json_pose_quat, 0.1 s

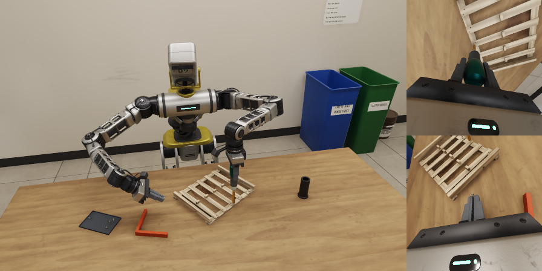R 470 -173 80, 0 77 -63, 100 -2 -2, 2. L 490 141 174, 0 1 -100, -100 -3 0, 37. Base. Camera 1445 -112 931, -86 12 -50, 15 99 -4
{"right": {"position": [0.470, -0.173, 0.080], "rotation": [0.306, -0.649, -0.629, -0.299], "gripper": 0.002}, "left": {"position": [0.490, 0.141, 0.174], "rotation": [0.004, -0.717, 0.698, 0.005], "gripper": 0.037}, "base": [0.000, 0.000, 0.000]}

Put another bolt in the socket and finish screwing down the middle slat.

{"right": {"position": [0.463, -0.120, 0.083], "rotation": [0.366, -0.613, -0.601, -0.359], "gripper": 0.000}, "left": {"position": [0.490, 0.141, 0.169], "rotation": [0.003, -0.716, 0.698, 0.004], "gripper": 0.027}}
